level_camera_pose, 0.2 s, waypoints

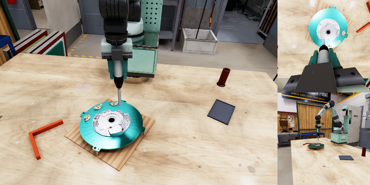R -61 339 525, 0 100 1, -100 0 -10, 35. Camera 600, 2 62 78, 100 -3 0
R485585381500600501400500490035

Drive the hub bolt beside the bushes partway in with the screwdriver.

R473586378499600500400499501000
